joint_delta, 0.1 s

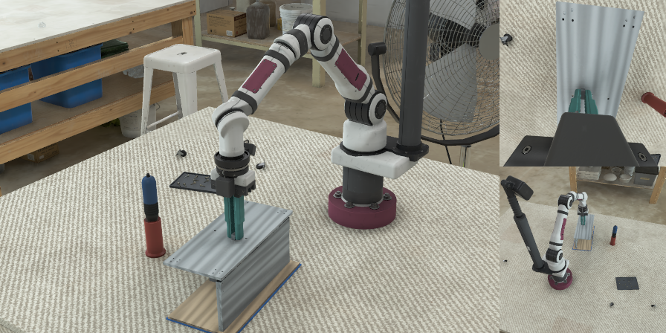R joints 4 38 84 -19 69 -32, 461 -33 148, 1 0 -100, 15 -99 0, 7. Camera 1475 824 887, -71 -57 -41, -61 79 -3

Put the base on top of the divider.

R499501503501495503493
